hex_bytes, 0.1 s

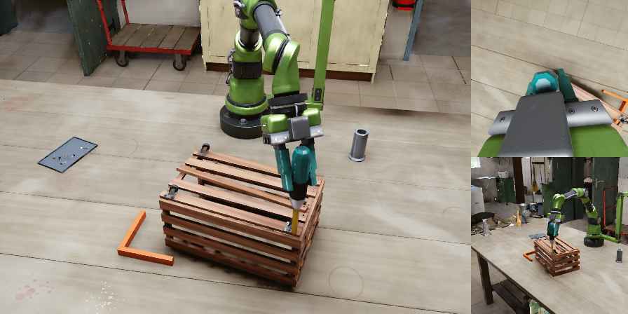R 107 523 610, 15 86 -49, -96 0 -29, 34. Camera 805, -1 61 79, 100 1 0

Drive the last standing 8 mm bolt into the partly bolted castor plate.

800800800800800800BF0
